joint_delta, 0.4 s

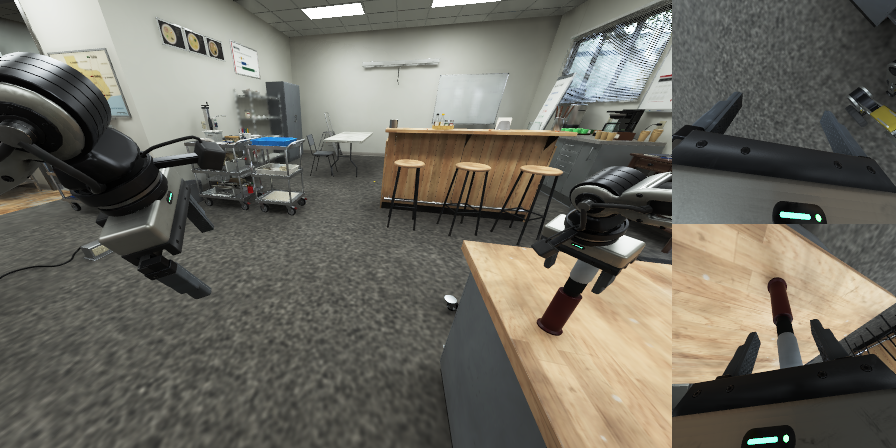R joints 114 40 -123 73 -93 73 -95, 598 -359 181, 29 -32 -90, 79 61 4, 70. L joints 98 76 -60 134 -83 102 -1, 347 280 290, 42 0 -91, -78 -51 -36, 108. Torso joints 335. Base. Camera 129 22 478, 87 22 -45, 24 -97 0

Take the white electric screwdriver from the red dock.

R493509507474513493399500
